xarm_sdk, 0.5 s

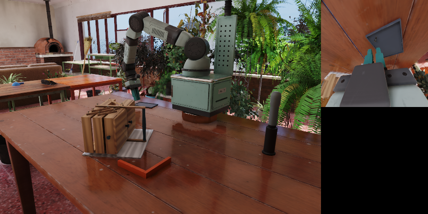R 65 -450 812, 2 37 -93, -100 2 -1, 12. Camera 1039 683 1165, -70 -66 -27, -68 73 -1
arm.set_servo_cartesian([65.4, -450.0, 812.3, -179.2, 21.4, -90.8])
arm.set_gripper_position(110)

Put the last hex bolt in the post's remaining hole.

arm.set_servo_cartesian([60.1, -451.3, 790.6, -179.9, 21.0, -92.0])
